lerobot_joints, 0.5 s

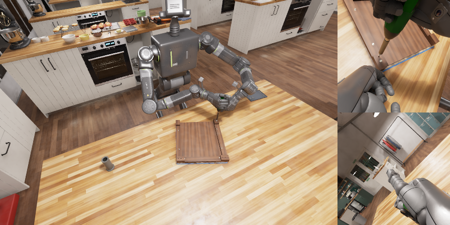R joints 44 17 -73 110 148 51 -18, 476 129 236, 38 93 -1, 93 -38 -1, 0, tips 65 95 80, 22 45 74, 5 44 74, -12 42 74, -29 47 76. L joints 48 44 -52 93 98 -85 19, 365 147 91, -78 -26 -57, -59 62 52, 5, tips 18 -32 106, 18 -62 107, 6 -43 74, -10 -40 66, -22 -39 59. Torso joints 284. Base. Camera 1013 -469 850, -68 25 -69, 41 91 -7
{"right_j1.pos": 44.2, "right_j2.pos": 17.5, "right_j3.pos": -72.7, "right_j4.pos": 110.4, "right_j5.pos": 148.4, "right_j6.pos": 50.9, "right_j7.pos": -18.2, "right_grip.pos": 0, "right_thumb_x.pos": 65.4, "right_thumb_y.pos": 95.3, "right_thumb_z.pos": 79.6, "right_index_x.pos": 21.7, "right_index_y.pos": 45.1, "right_index_z.pos": 74.1, "right_middle_x.pos": 4.7, "right_middle_y.pos": 44.2, "right_middle_z.pos": 74.3, "right_ring_x.pos": -11.6, "right_ring_y.pos": 42.3, "right_ring_z.pos": 73.8, "right_little_x.pos": -28.9, "right_little_y.pos": 46.9, "right_little_z.pos": 75.6, "left_j1.pos": 47.5, "left_j2.pos": 44.2, "left_j3.pos": -52.0, "left_j4.pos": 93.1, "left_j5.pos": 98.2, "left_j6.pos": -85.5, "left_j7.pos": 18.5, "left_grip.pos": 5, "left_thumb_x.pos": 18.0, "left_thumb_y.pos": -32.4, "left_thumb_z.pos": 106.5, "left_index_x.pos": 17.9, "left_index_y.pos": -61.5, "left_index_z.pos": 107.5, "left_middle_x.pos": 6.4, "left_middle_y.pos": -43.1, "left_middle_z.pos": 73.9, "left_ring_x.pos": -10.1, "left_ring_y.pos": -40.2, "left_ring_z.pos": 66.1, "left_little_x.pos": -21.6, "left_little_y.pos": -39.1, "left_little_z.pos": 59.4, "t1.pos": 283.5, "forward.pos": 0.0, "left.pos": 0.0, "turn_left.pos": 0.0}

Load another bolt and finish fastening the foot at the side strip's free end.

{"right_j1.pos": 43.9, "right_j2.pos": 17.6, "right_j3.pos": -72.8, "right_j4.pos": 110.1, "right_j5.pos": 148.0, "right_j6.pos": 50.5, "right_j7.pos": -18.0, "right_grip.pos": 0, "right_thumb_x.pos": 63.9, "right_thumb_y.pos": 95.6, "right_thumb_z.pos": 80.0, "right_index_x.pos": 21.9, "right_index_y.pos": 45.6, "right_index_z.pos": 70.8, "right_middle_x.pos": 4.8, "right_middle_y.pos": 45.2, "right_middle_z.pos": 71.7, "right_ring_x.pos": -11.7, "right_ring_y.pos": 42.9, "right_ring_z.pos": 71.6, "right_little_x.pos": -28.9, "right_little_y.pos": 46.5, "right_little_z.pos": 74.3, "left_j1.pos": 47.5, "left_j2.pos": 44.2, "left_j3.pos": -52.0, "left_j4.pos": 93.1, "left_j5.pos": 98.2, "left_j6.pos": -85.5, "left_j7.pos": 18.6, "left_grip.pos": 5, "left_thumb_x.pos": 18.0, "left_thumb_y.pos": -32.5, "left_thumb_z.pos": 106.5, "left_index_x.pos": 17.7, "left_index_y.pos": -61.3, "left_index_z.pos": 107.3, "left_middle_x.pos": 6.3, "left_middle_y.pos": -43.2, "left_middle_z.pos": 74.1, "left_ring_x.pos": -10.1, "left_ring_y.pos": -40.5, "left_ring_z.pos": 65.5, "left_little_x.pos": -21.5, "left_little_y.pos": -39.1, "left_little_z.pos": 59.5, "t1.pos": 283.6, "forward.pos": 0.0, "left.pos": 0.0, "turn_left.pos": 0.0}
